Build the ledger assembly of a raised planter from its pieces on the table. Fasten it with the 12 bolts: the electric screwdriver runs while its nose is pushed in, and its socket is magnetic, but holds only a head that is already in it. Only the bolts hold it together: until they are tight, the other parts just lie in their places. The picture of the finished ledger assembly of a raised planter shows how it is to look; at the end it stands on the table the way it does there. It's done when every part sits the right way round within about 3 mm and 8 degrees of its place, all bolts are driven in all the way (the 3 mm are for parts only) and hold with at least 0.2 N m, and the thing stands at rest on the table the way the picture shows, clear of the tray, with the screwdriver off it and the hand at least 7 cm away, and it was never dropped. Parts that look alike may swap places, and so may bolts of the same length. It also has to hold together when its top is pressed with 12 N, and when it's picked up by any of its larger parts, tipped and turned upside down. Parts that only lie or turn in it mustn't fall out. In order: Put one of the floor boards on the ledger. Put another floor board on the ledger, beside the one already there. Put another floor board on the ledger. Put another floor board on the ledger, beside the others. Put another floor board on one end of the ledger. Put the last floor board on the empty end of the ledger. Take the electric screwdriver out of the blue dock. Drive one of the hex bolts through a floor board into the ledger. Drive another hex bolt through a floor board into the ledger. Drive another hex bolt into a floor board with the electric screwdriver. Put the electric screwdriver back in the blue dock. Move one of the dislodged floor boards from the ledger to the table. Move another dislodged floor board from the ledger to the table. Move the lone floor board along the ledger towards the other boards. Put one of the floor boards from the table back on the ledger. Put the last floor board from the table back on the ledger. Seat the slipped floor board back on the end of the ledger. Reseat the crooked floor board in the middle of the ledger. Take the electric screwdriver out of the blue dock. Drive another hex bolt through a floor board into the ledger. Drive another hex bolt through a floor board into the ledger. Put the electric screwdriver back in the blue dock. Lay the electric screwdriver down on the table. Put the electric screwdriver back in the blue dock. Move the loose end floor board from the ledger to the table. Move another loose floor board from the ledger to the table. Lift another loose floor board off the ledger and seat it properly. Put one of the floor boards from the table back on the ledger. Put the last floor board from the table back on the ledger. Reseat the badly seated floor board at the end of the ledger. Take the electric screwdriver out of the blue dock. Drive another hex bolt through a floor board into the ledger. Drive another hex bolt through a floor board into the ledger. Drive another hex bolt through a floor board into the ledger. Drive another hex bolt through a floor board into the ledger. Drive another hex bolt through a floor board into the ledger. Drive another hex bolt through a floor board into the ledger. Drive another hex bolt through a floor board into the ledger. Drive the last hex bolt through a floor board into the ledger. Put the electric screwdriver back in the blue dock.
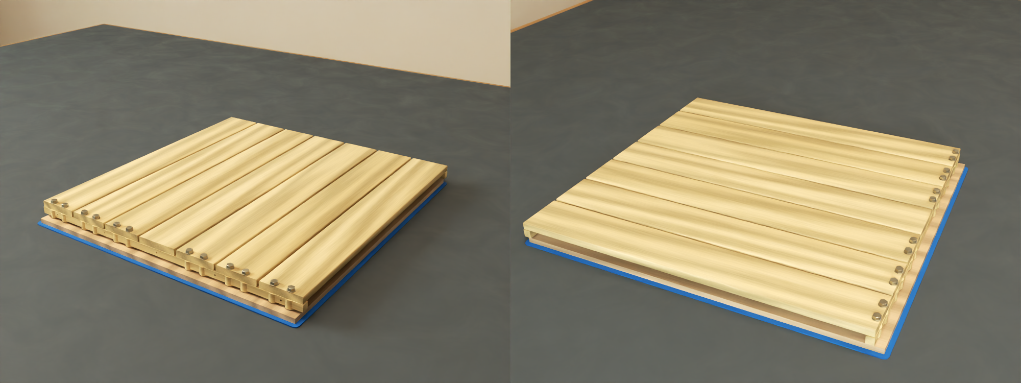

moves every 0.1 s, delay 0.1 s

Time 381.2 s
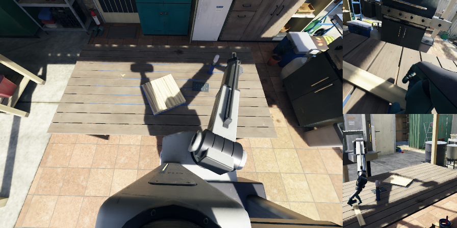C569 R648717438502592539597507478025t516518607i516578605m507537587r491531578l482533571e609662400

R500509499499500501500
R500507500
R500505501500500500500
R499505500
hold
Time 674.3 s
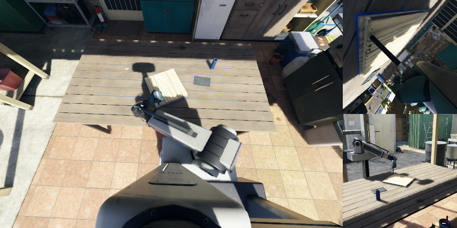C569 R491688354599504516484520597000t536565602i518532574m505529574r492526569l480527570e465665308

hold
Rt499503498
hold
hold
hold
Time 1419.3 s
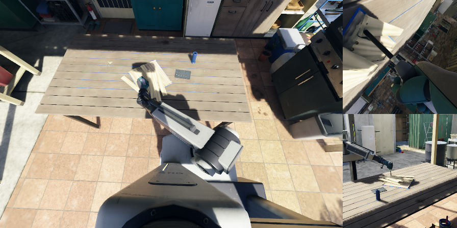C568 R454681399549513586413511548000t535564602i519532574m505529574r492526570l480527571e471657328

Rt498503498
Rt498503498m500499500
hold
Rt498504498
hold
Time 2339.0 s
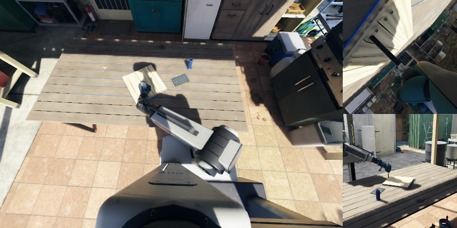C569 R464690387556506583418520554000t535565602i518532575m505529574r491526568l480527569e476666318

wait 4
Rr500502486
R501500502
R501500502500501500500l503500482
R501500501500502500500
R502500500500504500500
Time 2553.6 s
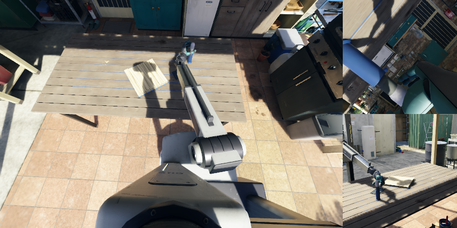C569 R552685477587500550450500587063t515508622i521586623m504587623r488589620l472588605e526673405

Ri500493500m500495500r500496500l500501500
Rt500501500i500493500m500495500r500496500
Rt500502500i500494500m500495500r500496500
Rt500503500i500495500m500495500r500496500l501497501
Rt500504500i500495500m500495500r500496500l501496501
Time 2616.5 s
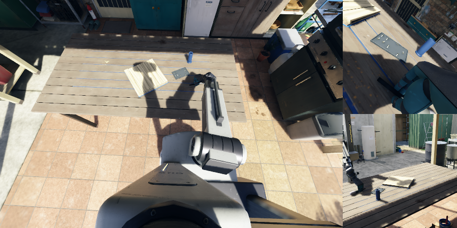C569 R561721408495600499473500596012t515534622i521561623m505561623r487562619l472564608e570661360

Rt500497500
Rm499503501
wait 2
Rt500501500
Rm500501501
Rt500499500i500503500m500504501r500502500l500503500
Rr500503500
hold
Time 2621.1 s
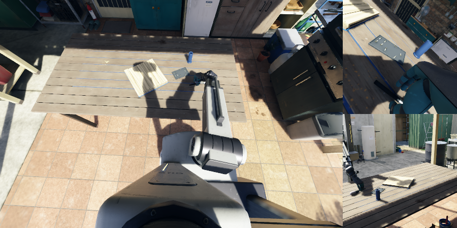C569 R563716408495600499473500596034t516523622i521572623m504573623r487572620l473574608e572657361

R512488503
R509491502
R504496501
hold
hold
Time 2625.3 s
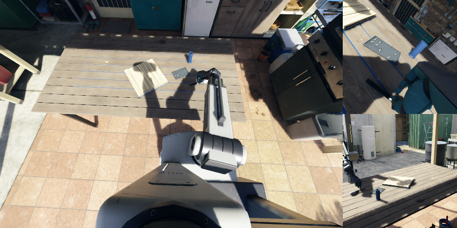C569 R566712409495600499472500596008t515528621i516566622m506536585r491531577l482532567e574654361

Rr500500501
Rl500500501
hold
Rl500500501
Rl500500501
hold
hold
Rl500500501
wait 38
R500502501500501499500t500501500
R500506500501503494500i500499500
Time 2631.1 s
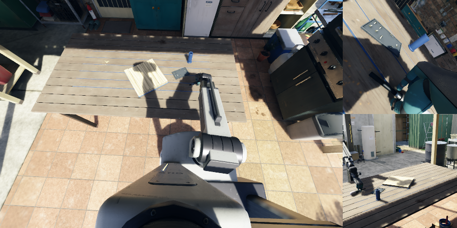C569 R566720409516599503483500599010t515527622i515568623m506536587r491531577l482533568e563660359

Rt500501500r500500501
Rl500500501
Rl500500502
Ri500499500l500500501
hold
Rl500500501
Ri500501500
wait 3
Ri500499500
Rt500502500i500502500
Rt500505500i500500501
hold
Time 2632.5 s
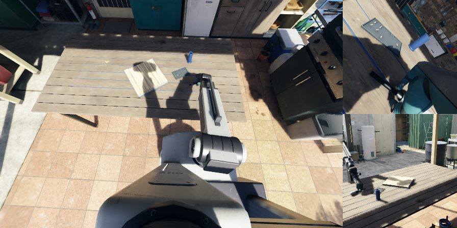C569 R566720409516599503483500599009t515528622i515568622m506536587r491531579l482533570e563660359

Rt500504500i500499500
Rt500504500i500495499
Rt500504500
Rt500504500i500498500
Rt500503500i500501500
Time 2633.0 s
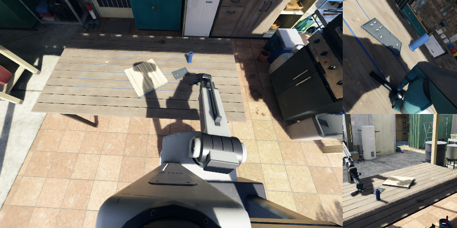C569 R566720409516599503483500599001t515535622i515564622m506536587r491531579l482533570e563660359

Rt500503500i500501500
Rt500504500i500499500
Rt500504500i500501500
Rt500504500i500500501
Rt500504500i500499500
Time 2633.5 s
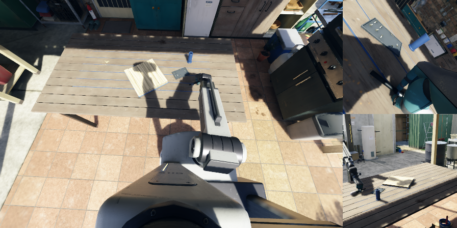C569 R566720409516599503483500599000t515539622i515565622m506537587r491531579l482533570e563660359

Rt500504500i500499500
Rt499504500i500497500
Ri501495499
hold
Rt500506497m500499499r500500499
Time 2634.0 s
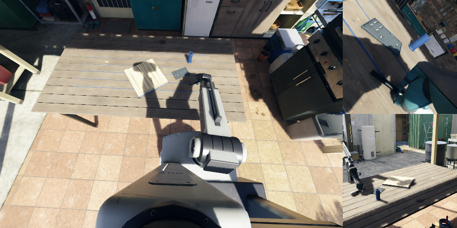C569 R566720409516599503483500599000t515540623i516562622m506537588r491531579l482533570e563660359

Rt501512494i501492498m500498496r500499496l501499497
Rt502518492i502486497l501499496
Rm500498496r500499496l502499496
Rt501516493m500498496r500499496l502499496
Rm500498496r500499496l501499496
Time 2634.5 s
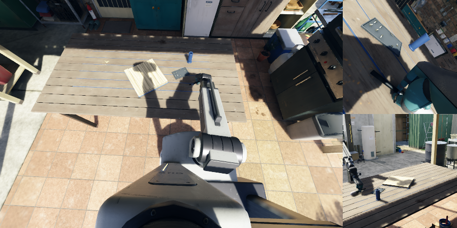C569 R566720409516599503483500599000t516541622i516560622m506537585r492530575l483531566e563660359

Rm500498496r500499496l501499496
Rt502517493m501498496r500499496l501499496
Rm501498496r500499496l501500496
Rm501498496r500499496
Rm500498496r500499496
Rr500499496l500500498
Rm500499496r500500496
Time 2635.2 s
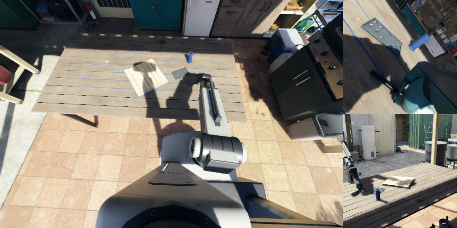C569 R566720409516599503483500599000t516541622i516560622m506535581r492528566l484530557e563660359

Rm500499496l500501499
Rm500499496
Rm500499496r500501498
Rt503525487i503480493m501499496l500500501
Rt504529483i504475490m501499496r500501498
Rt505531483i505472489m501499496
Rm500499496
Rm500499496
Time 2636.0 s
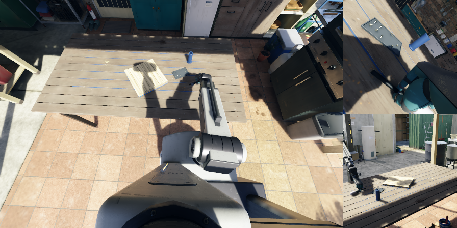C569 R566720409516599503483500599000t516542622i517560622m507534576r492529564l483531556e563660359

Rm500499496
Rt505531483
Rm500499497
hold
hold
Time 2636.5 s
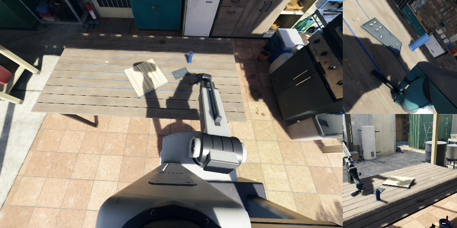C569 R566720409516599503483500599000t516542622i517559622m507533571r492529564l483531556e563660359

hold
Rt507539474i507465482
Rt507537473i507467481
Rt506541472i508464478
hold
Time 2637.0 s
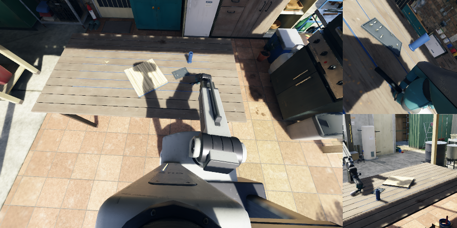C569 R566720409516599503483500599000t516546621i517553620m507533571r492529564l483531556e563660359

hold
Rt508541471i508465477
hold
hold
Ri508466478
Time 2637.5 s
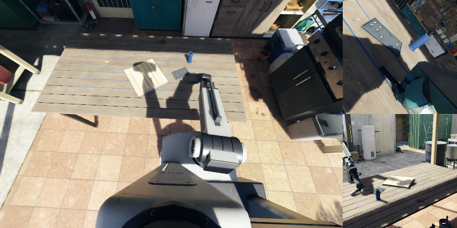C569 R566720409516599503483500599000t512547621i518552620m506534572r492529564l483531556e563660359

hold
Rt511541471
hold
hold
Rt512541470i508467479
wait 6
Rt513542469
hold
Ri508467480
hold
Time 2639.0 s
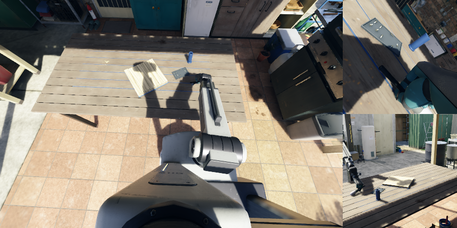C569 R566720409516599503483500599000t512548621i517552620m506534572r492529564l483531556e563660359

Ri508467479
Ri508466478
hold
Rt513542468i508467479
Ri507468480
hold
Rt514542468
hold
Rt514542467
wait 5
Rt515543467
Rt515543466
Ri507468481
hold
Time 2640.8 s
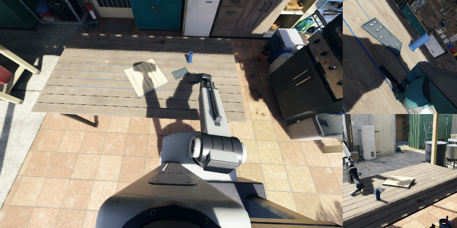C569 R566720409516599503483500599000t512548621i518552620m506534572r492529564l483531556e563660359

hold
Ri508467479
Ri508467480
hold
Ri507468481
Rt516543465
hold
Rt509525486i503482492m500499499
Rt500499500i500499500m500500499r500500501l500500499
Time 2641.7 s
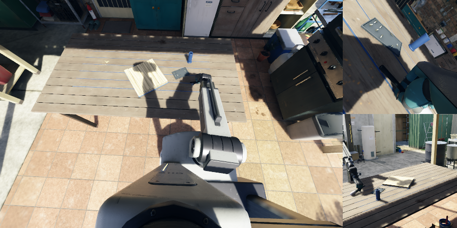C569 R566720409516599503483500599000t512548621i518553620m506534572r492529564l483531556e563660359

Ri499500500m501500500r500500501l501500500
Rt499500500m501500500r500500499l500500501
Rt500501499i500499500m501500500r500500499l500500501
Ri500501500m499500500
Rt500498499i499504501m500500501r500500501
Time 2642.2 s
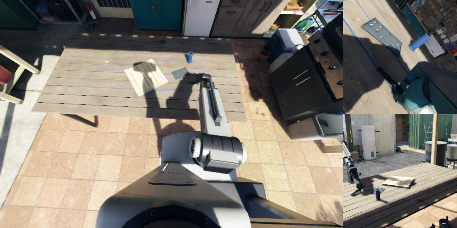C569 R566720409516599503483500599000t512543622i517555621m506534572r492529565l483531557e563660359

Rt501495499i499505501m500501503r500500505l500500502
Rt503494500i499505501m501500508r500499506l500500509
Rm500501507r499502509l499500507
Rt503498500i500502500m500502507r499502508l500501509
Rt502501500i500499500m500502508r499503506l500502508
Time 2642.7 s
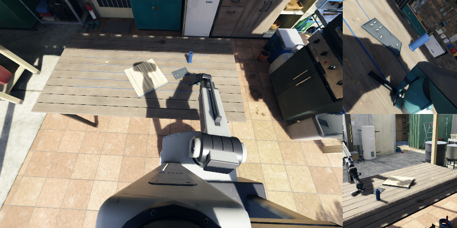C569 R566720409516599503483500599000t515536622i516561622m506535580r492530574l482531565e563660359

Rt501508498i501493499m500501505r500501502l500501505
Rt501513495i502487496m500498499r500499496l500500499
Rt501516494i502485496m500498496r500499496l501499496
Rt501514494m500498496r500499496
Rm500498496r500499496l502500496
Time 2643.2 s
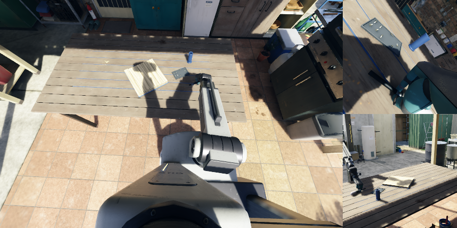C569 R566720409516599503483500599000t515538622i516558621m506534582r492530574l483531565e563660359

Rt501510496i501491497m500499497r500499497l501500498
Rt500504499i500498500m500500501r500500501l500500501
Rt500501500i500501500m500501502
Rt500499500i500501500
hold
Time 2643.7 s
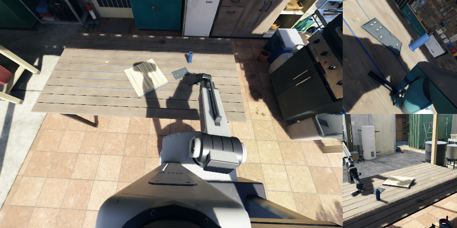C569 R566720409516599503483500599000t515536622i516560622m506534582r492530574l483531565e563660359

hold
Rt500501499
hold
Rt500502499
hold
hold
Rt500501500i499501500
Rt501500500i499502500
hold
Ri500501500
Rt500499500i500499500
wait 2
Rt500499500m500501502r500501501l500501502
Ri500501500m500501503r500501502
Rt500499500m500501503r500501502l500501502
Rt500497500i500503500m500501503r500500502l500501502
Rl500500503
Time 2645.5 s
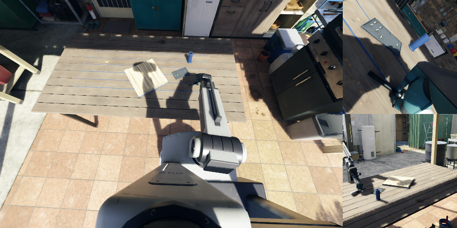C569 R566720409516599503483500599000t515534622i516562622m506536585r492531577l483532567e563660359

Rt500497500
hold
Rl500501502
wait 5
Rt499497501i499503501
Rt500496500i499504501
hold
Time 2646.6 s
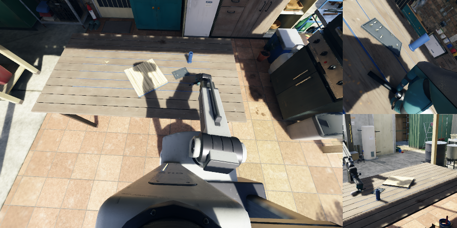C569 R566720409516599503483500599006t515530622i515566623m506536586r492531578l482533570e563660359

hold
Rt500499500
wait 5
Rt500498500i500503500
Rt500494500i500506500
Rt500493500i500507500
hold
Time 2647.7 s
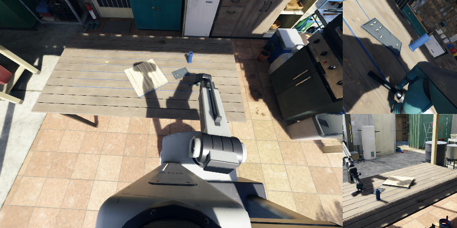C569 R566720409516599503483500599015t515524622i515572623m506536586r492531578l482533570e563660359

hold
hold
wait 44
R500499501
R500494501
R501490500
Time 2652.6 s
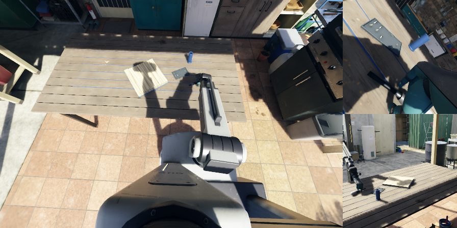C569 R566719410516599503483500599021t515520622i515575623m506536586r492531578l482533570e563659359

R502489501
R506488502500500501500
R513486503500500503500
R520484504500500504500
R522484505499500505500
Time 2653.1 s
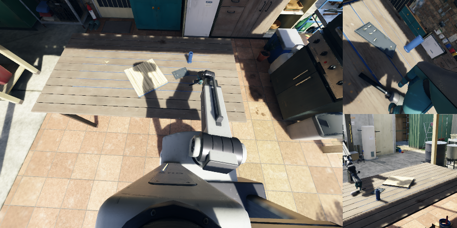C569 R571712410512599503483499599021t515520622i515575623m506536586r492531578l482533570e569653359

R522485504499500505500
R521485503499500504500
R517488501499500503500
R509494501
hold
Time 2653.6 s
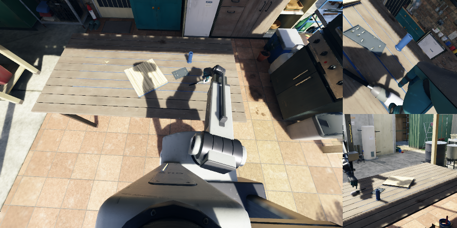C569 R580705411506600501483500599021t515520622i515575623m506536586r492531578l482533570e579648361

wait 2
Ri500501500m500500501
Rt500495501i501507500m499504508r499501503l500500501
Rt500485502i501517499m498516524r498509521l499503511
Rt500476501i504522497m497545534r496528538l495517527
Rt500475499i506521496m498555528r496560538l491547532
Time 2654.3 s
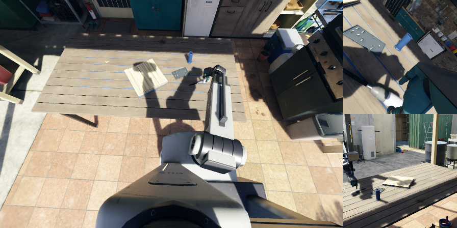C569 R580705411506600501483500599050t515507624i516590622m504553610r490540599l481536583e579648361

Rm500545513r497561522l490559519
Rm501526501r500545504l494550502
Rm500515499r501521497l499523496
Rr501509497l501509496
Rt500503500i500497501m500495500r500501499l501502499
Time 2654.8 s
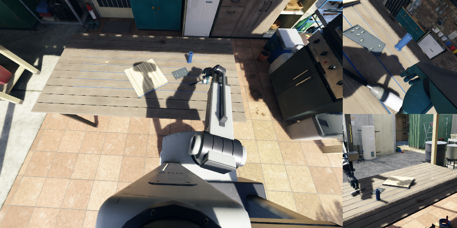C569 R580705411506600501483500599093t515490622i522603619m504603623r488604620l472597601e579648361

Rt500505500i500496501m500495500r500497499l500499500
Rt500505500i500496501m500495500r500496500l499500500
Rt500505500i500497501m500497500r500496500l500501500
Rt500504500i499500500r500495500
Rt500504500
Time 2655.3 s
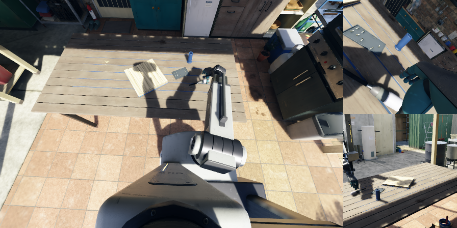C569 R580705411506600501483500599085t515497622i521598621m504596623r488599620l472599600e579648361

Rt500503500i500497501r500497500l500498501
Ri500499500l500496502
Rt500511500i500495501m500496500
Rt501521500i500491502m500494500
Rt500498500i500498501m500501500
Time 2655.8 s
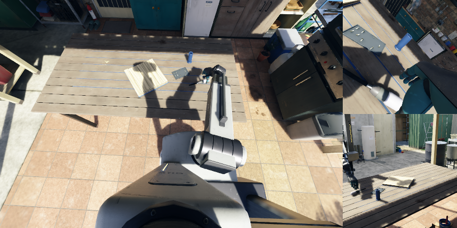C569 R580705411506600501483500599064t516512622i521592622m504591623r488596620l472595602e579648361

Rm500503500
hold
hold
Rt500499500
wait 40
R501502501t500502500i500497501m500497500r500498500l500499501
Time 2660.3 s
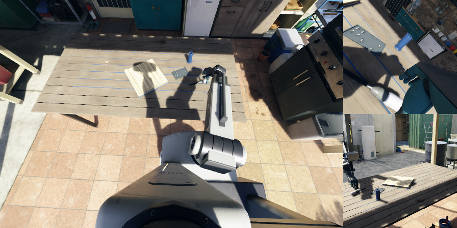C569 R580705411506600501483500599079t515500622i521594622m504595623r488596620l472595602e579648361

R503507503t500504500i500495501m500495500r500495500l500496502
R505512504r500496500l500497501
R506512505500501501500t500504500i500495501m500495500r500496500l500496501
R506512505t500503500m500495500r500496500l500496501
R505512504t500503500i500497500r500496500l500497501
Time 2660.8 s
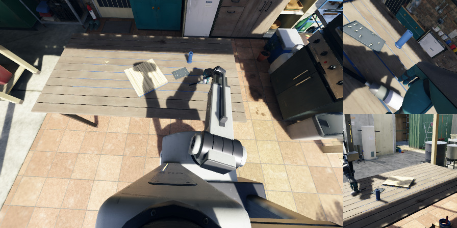C569 R582710413505600501484500599068t515505622i521588623m504588623r488590620l472589604e581652363

R503512503500501500500t500503500r500496500l500502500
R502510503t500503500l500502500
R500508502t500506500i500498501m500498500l500499501
R500507502t500514499i500492501m500495500
R500507501t500500499i500501500m500501500
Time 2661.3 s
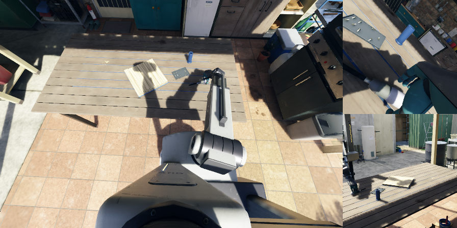C569 R583716414505600501485500599056t515513622i521584623m504584623r488586620l472588605e581657365

R501507501t500496500i500502500m500502500
R501507501
R501507501
R500506500
hold
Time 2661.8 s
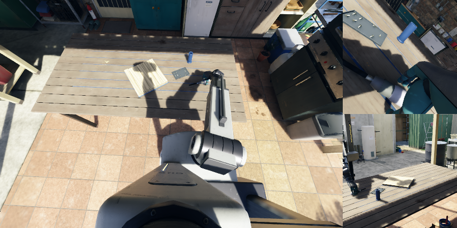C569 R583719414505600501485500599061t515509622i521585623m504586623r488586620l472588605e582660365

hold
Rt500502500i500503500m500499500l500499500
Rt500505500i500499500m500495500r500496500l501496501
Rt500506500
Rt500504500m500495500r500496500l500499500
Ri500498500m500495500r500496500l500499500
Ri500498500m500495500r500495500
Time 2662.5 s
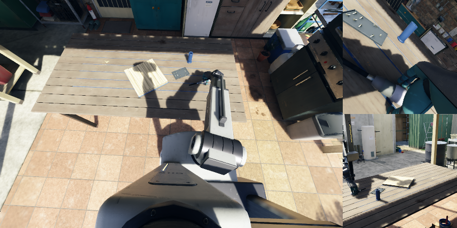C569 R583719414505600501485500599053t515514622i521584623m504581623r488582620l472584605e582660365

Rt500501500m500495500r500495500l500502500
Rt500502500i500498500m500495500r500495500
Rt500503500m500495500r500495500l500501500
Rm500495500r500494500l500497501
Rt500502500i500499500m500495500r500494500l500496501
